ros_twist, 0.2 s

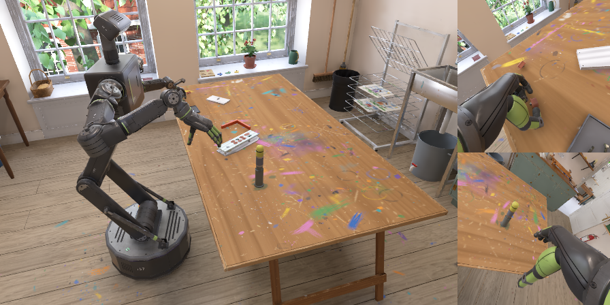R 443 -376 322, 0 0 -100, 100 0 0, 96, tips 15 -12 123, 21 106 124, 4 106 125, -13 107 122, -28 104 102. L 218 725 13, 32 -3 -95, -11 -99 0, 21, tips 17 -22 107, 17 -72 108, 6 -43 74, -10 -40 66, -21 -39 60. Base. Camera 551 -1463 980, -1 84 -55, 100 -1 -3

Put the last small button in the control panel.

right_twist: {linear: {x: 0.000, y: 0.000, z: 0.000}, angular: {x: 0.00, y: 0.00, z: 0.00}}
right_gripper: {position: 0.096}
right_thumb: {thumb_x: 0.000, thumb_y: 0.000, thumb_z: 0.000}
right_index: {index_x: 0.000, index_y: 0.000, index_z: 0.000}
right_middle: {middle_x: 0.000, middle_y: 0.000, middle_z: 0.000}
right_ring: {ring_x: 0.000, ring_y: 0.000, ring_z: 0.000}
right_little: {little_x: 0.000, little_y: 0.000, little_z: 0.000}
left_twist: {linear: {x: 0.005, y: 0.002, z: -0.026}, angular: {x: 0.00, y: 0.00, z: 0.10}}
left_gripper: {position: 0.021}
left_thumb: {thumb_x: 0.000, thumb_y: 0.000, thumb_z: 0.000}
left_index: {index_x: 0.000, index_y: 0.000, index_z: 0.000}
left_middle: {middle_x: 0.000, middle_y: 0.000, middle_z: 0.000}
left_ring: {ring_x: 0.000, ring_y: 0.000, ring_z: 0.000}
left_little: {little_x: 0.000, little_y: 0.000, little_z: 0.000}
cmd_vel: {linear: {x: 0.000, y: 0.000}, angular: {z: 0.00}}
